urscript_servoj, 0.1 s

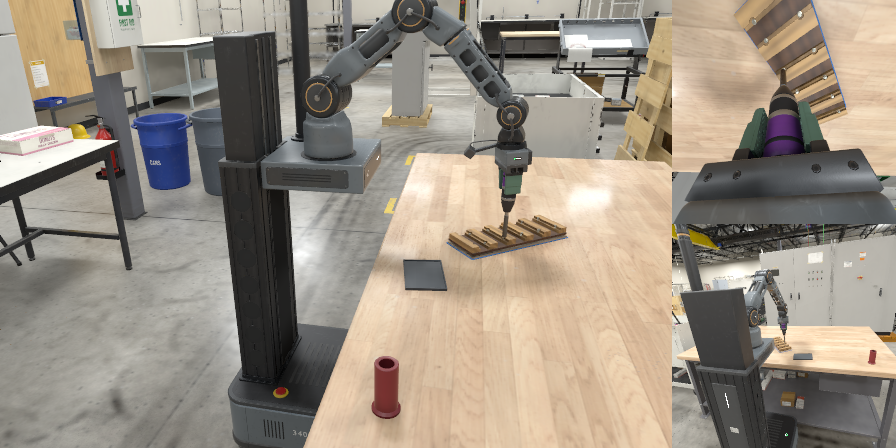R joints 8 43 97 2 37 -25, 551 -65 173, 6 1 -100, -26 97 0, 36. Torso joints 584. Base. Camera 436 -1422 616, -23 90 -38, 97 24 -3
servoj([0.1399, 0.7476, 1.6870, 0.0320, 0.6538, -0.4277])
rq_move(158)
set_torso([0.584])
set_base([0.000, 0.000, 0.0000])

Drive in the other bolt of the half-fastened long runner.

servoj([0.1400, 0.7547, 1.6853, 0.0393, 0.6513, -0.4324])
rq_move(187)
set_base([0.000, 0.000, 0.0004])
